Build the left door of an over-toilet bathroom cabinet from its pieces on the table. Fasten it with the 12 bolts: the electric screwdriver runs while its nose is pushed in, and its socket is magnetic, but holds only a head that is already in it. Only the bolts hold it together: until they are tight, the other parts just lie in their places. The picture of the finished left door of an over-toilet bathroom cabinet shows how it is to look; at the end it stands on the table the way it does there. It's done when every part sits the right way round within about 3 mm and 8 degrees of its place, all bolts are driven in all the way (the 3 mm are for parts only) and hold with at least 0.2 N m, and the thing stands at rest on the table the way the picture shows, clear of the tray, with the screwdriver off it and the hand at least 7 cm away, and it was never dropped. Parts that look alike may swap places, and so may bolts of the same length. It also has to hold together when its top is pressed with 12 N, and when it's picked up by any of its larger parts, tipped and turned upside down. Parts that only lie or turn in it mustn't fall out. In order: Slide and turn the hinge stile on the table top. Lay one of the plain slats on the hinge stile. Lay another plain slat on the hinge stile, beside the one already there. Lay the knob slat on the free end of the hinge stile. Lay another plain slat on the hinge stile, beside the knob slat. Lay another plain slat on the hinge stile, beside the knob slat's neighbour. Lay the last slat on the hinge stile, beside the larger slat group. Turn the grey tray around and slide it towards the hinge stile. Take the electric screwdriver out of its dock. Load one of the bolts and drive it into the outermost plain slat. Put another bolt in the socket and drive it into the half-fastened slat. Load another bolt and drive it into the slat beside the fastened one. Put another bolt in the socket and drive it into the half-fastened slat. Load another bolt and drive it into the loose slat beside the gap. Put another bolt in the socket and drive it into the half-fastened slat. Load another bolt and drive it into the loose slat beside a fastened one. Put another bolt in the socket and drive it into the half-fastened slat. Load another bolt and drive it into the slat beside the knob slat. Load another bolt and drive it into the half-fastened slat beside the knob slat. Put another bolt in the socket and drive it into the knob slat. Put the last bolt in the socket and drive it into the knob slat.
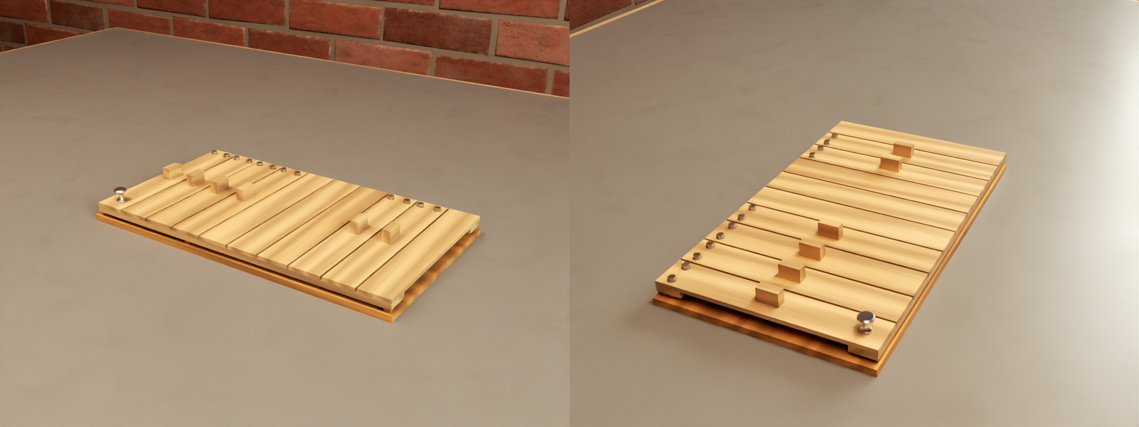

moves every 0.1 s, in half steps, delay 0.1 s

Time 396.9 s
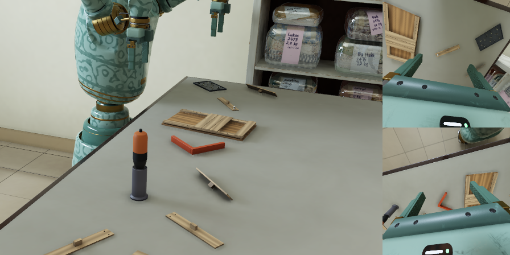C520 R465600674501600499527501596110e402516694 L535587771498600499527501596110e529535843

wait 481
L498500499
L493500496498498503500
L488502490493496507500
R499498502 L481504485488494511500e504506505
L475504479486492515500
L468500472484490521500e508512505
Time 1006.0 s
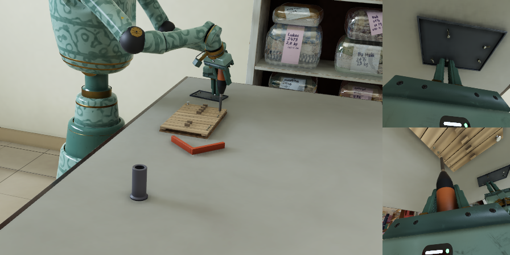C520 R543623723534588532430502571037e460578673 L541660802508599513415500553011e480596838

hold
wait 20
L500496500
L499494497497500501500
L499494494493500503500
L495496492490500505500
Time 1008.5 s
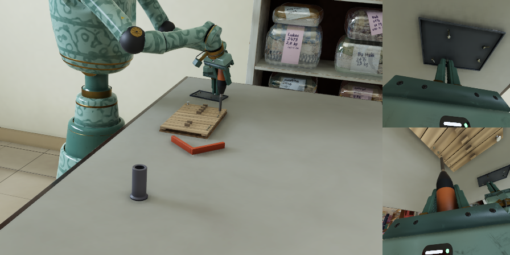C520 R543623723534588532430502571037e460578673 L541660802507599512415500553007e480596838

L494498491486500507500
L492498490485502509500
L495500490486502507500
L497504493490500505500
L497506498493500503504
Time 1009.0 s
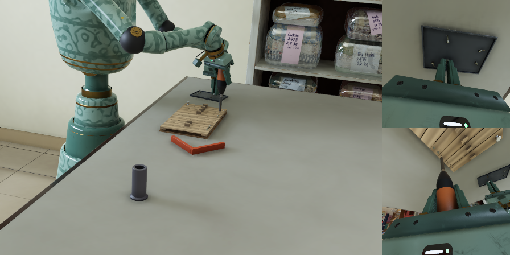C520 R543623723534588532430502571037e460578673 L540660799500600499416501554007e480596839

hold
hold
L501498503
hold
L502502504
L502504504500500500497
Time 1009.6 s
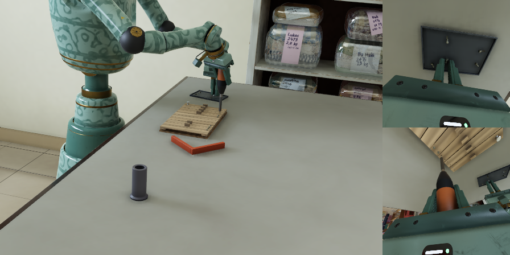C520 R543623723534588532430502571037e460578673 L540660799500600498416501554011e480596839

L501502503500500500509
L500500500500500500497
L500500500500500500497
L497498501500500500497
L497498501
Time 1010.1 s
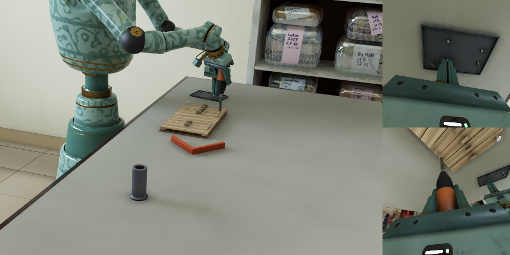C520 R543623723534588532430502571037e460578673 L541661799500600497416501554003e480596839

hold
L500500500
hold
L500500500501500498509
hold
hold
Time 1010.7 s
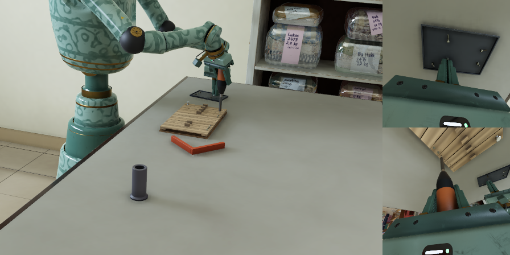C520 R543623723534588532430502571037e460578673 L541661799500600498416501554002e480596839

L497500501
hold
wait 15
R497502501
R497506501
R497510501
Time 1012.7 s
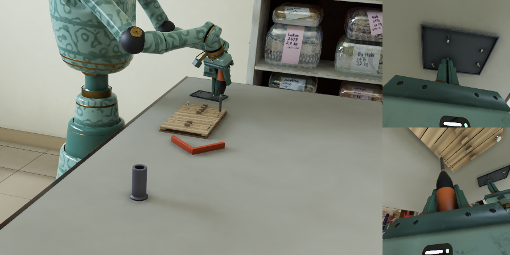C520 R543624723534588532430502571037e460578673 L540661799500600498416501554002e480596839

R498510499
R498506499
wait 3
R500498500
R500500500 L500492500500500500490
R500504500 L501478503
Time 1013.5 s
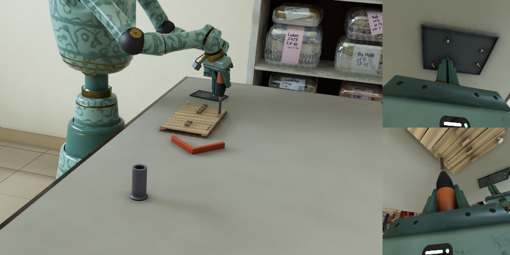C520 R543626723534588532430502571037e460579674 L540661799500600498416501554002e480596839

R497506501 L502462497499500502500
R497508501 L503450485493504503500
R498508499 L500452464488508504500
R500508500 L496470440480514506500
R500508500 L493488419474518507500
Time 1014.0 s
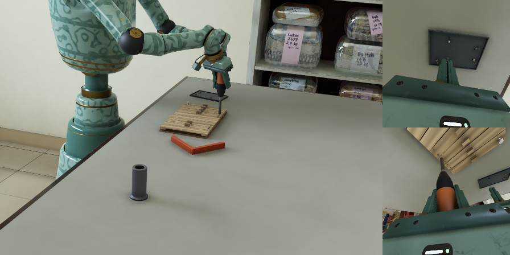C520 R543627723535588532430502571037e460579674 L540650794498600491418503557002e482595838

R498508499 L491494411472520506500
R498510499 L489496411471520505500
L487496410470520506500
L488494409470520506500
L490494410471520505500
